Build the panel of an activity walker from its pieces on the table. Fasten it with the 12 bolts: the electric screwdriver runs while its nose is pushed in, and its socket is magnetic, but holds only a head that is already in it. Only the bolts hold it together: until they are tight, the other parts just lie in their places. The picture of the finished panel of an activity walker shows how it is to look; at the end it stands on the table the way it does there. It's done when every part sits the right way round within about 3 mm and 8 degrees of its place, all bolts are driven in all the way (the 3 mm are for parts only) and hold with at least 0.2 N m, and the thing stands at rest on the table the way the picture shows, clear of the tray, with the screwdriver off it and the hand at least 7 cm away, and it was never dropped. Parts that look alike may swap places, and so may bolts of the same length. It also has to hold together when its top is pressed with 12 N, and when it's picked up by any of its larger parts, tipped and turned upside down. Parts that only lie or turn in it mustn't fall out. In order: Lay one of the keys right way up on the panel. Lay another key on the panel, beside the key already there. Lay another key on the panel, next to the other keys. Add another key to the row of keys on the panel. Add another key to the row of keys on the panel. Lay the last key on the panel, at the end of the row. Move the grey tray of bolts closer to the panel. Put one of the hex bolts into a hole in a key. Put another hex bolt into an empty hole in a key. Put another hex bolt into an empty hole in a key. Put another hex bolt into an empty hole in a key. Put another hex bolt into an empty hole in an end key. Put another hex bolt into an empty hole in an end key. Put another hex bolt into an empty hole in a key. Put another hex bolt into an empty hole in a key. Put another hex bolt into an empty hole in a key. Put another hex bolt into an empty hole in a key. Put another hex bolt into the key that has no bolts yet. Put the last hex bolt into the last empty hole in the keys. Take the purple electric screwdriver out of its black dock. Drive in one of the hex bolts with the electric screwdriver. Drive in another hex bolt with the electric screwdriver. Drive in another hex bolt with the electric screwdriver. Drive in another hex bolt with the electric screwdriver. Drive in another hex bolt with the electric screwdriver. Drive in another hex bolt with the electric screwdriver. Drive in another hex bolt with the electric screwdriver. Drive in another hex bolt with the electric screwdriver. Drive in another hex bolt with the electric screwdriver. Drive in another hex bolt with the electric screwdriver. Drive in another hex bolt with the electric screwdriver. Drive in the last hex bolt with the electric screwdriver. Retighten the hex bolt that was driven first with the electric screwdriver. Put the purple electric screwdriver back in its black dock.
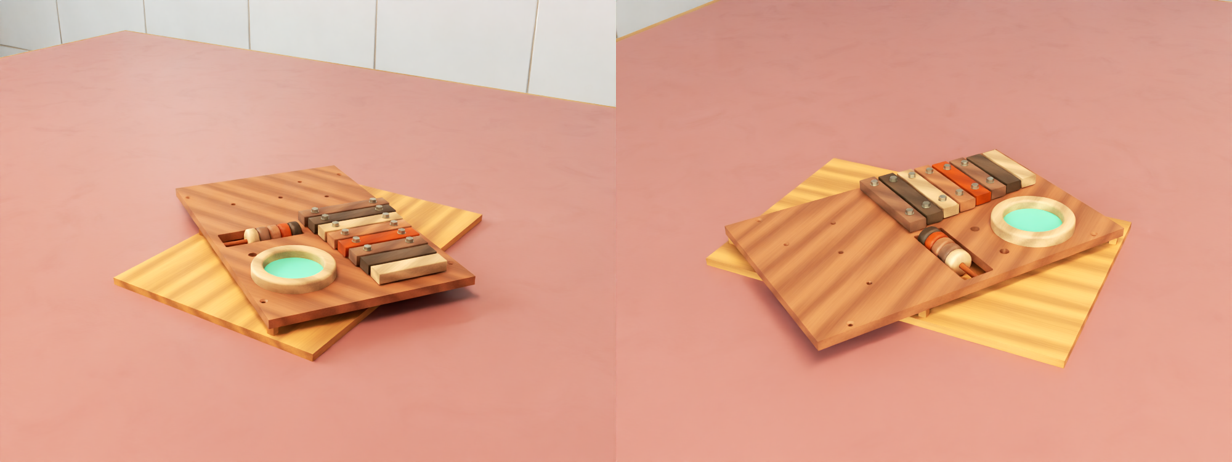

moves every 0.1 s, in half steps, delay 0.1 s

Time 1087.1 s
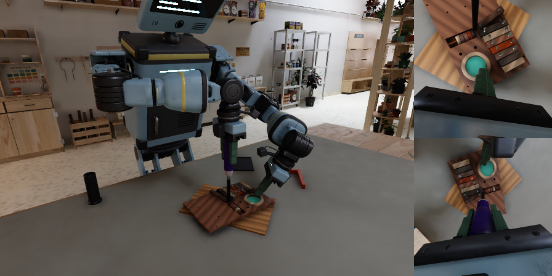C518 R514573417500600500549500413034e439514404 L539607423447585506512500599000e560548495

hold
hold
hold
hold
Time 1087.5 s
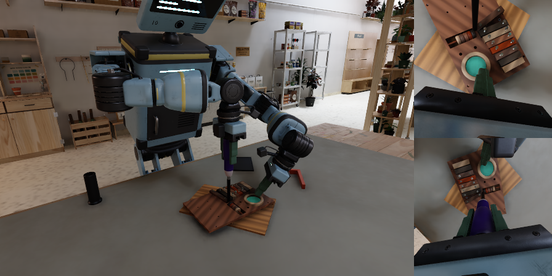C518 R514573417500600500549500413034e439514404 L539607423447585506512500599000e560548495

hold
hold
hold
hold
